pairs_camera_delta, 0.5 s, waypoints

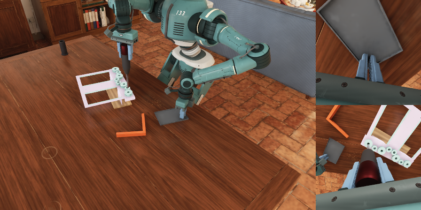R -145 -222 1062, -2 77 64, -90 -29 32, 38. L 123 50 1165, -3 77 64, 46 -56 69, 6. Base. Camera 1554, 2 -77 -64

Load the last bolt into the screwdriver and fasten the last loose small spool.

R: position x=+0 y=-1 z=-1 grip=-10 | L: position x=-19 y=-7 z=+7 grip=-6
